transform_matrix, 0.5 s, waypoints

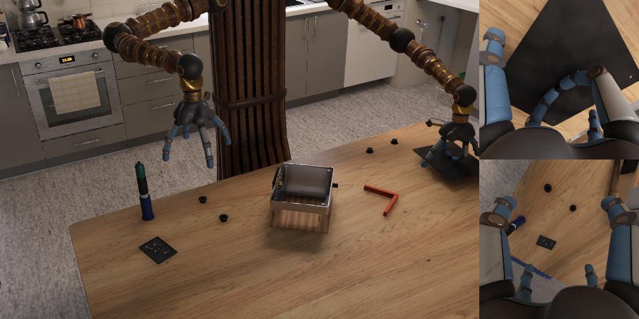R 607 -543 1059, 0 0 -100, 100 0 0, 195, tips 0 -110 179, 109 0 179, 0 109 179, -109 0 179. L 764 480 801, 0 0 -100, -99 16 0, 12, tips 0 16 162, 126 0 172, 0 -15 162, -126 0 172. Base. Camera 1919 -974 1832, -78 35 -51, 43 90 -4
right matrix: -0.003 1.000 -0.001 0.607 1.000 0.003 0.000 -0.543 0.000 -0.001 -1.000 1.059; gripper: 0.195; thumb: 0.000 -0.110 0.179; index: 0.109 0.000 0.179; middle: 0.000 0.109 0.179; ring: -0.109 0.000 0.179
left matrix: -0.159 -0.987 0.002 0.764 -0.987 0.160 0.005 0.480 -0.005 -0.001 -1.000 0.801; gripper: 0.012; thumb: 0.000 0.016 0.162; index: 0.126 0.000 0.172; middle: 0.000 -0.015 0.162; ring: -0.126 0.000 0.172
base: 0.000 0.000 0.000

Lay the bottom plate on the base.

right matrix: -0.003 1.000 -0.001 0.608 1.000 0.003 0.001 -0.543 0.001 -0.001 -1.000 1.059
left matrix: -0.441 -0.897 0.000 0.759 -0.897 0.441 -0.003 0.434 0.003 -0.001 -1.000 0.841; gripper: 0.000; thumb: 0.000 0.001 0.150; index: 0.119 0.000 0.176; middle: 0.000 0.007 0.143; ring: -0.119 0.000 0.176
